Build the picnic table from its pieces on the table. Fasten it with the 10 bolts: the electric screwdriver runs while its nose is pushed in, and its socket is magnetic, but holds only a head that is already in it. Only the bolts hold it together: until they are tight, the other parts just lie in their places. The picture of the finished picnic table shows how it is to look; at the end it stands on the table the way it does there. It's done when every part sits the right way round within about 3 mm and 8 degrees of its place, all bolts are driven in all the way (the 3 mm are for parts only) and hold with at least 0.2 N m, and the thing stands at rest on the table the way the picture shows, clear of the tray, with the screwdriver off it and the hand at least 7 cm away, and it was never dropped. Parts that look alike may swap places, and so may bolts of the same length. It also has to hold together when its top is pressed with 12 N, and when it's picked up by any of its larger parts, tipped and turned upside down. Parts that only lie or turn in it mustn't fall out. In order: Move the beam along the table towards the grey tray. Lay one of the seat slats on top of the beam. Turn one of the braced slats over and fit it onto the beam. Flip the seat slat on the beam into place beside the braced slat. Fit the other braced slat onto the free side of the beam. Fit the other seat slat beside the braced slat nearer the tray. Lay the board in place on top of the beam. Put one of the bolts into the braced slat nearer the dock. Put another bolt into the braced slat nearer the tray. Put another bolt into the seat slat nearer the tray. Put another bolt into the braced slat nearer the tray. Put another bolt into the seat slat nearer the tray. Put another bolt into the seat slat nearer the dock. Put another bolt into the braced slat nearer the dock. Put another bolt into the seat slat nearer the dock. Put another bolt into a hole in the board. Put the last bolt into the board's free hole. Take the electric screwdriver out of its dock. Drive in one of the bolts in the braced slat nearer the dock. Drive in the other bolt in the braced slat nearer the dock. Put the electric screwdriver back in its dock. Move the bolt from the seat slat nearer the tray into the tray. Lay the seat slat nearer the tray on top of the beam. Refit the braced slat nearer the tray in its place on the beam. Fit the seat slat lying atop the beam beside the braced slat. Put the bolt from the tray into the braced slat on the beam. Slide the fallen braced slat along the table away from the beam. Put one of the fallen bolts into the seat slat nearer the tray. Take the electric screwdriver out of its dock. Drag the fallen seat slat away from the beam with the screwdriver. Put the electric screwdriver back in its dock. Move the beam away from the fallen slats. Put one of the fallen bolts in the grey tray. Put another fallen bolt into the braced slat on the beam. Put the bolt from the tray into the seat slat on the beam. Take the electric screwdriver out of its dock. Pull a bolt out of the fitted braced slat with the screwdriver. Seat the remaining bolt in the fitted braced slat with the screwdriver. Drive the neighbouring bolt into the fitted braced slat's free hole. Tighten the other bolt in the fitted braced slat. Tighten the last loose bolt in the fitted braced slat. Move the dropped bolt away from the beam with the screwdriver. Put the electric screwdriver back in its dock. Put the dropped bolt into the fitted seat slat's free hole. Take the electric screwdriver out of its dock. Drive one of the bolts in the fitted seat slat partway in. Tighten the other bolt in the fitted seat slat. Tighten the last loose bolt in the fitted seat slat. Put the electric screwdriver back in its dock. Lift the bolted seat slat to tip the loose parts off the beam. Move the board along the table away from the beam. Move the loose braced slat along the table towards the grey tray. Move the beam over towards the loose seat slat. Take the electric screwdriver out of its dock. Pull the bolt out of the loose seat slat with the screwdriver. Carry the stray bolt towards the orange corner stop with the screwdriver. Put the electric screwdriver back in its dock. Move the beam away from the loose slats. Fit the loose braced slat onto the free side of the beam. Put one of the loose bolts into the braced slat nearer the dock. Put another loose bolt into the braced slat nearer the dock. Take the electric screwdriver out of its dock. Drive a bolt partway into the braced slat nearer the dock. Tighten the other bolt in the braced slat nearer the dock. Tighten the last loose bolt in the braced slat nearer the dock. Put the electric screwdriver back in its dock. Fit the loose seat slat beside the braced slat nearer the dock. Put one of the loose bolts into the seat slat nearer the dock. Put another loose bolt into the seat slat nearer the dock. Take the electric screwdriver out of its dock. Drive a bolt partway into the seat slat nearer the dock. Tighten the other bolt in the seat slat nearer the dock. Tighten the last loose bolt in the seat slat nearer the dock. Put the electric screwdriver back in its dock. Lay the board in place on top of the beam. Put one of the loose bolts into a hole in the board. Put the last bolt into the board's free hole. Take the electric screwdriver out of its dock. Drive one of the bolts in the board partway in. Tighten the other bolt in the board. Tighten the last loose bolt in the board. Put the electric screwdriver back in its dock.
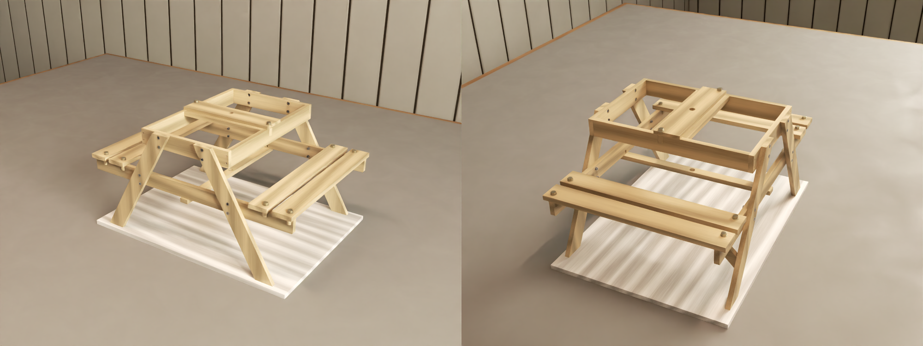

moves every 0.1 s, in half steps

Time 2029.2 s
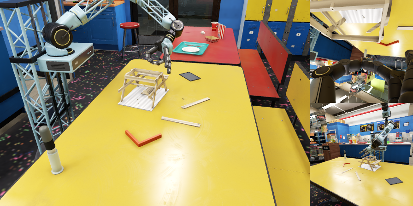C530 R494618587445557439580513441000t500487658i530611668m500510660r470610668e442523676

R563526577466454516500
R556542569467458512500e476608591
R548560559468462508500
R541574551471466503500
R534580543477470501500
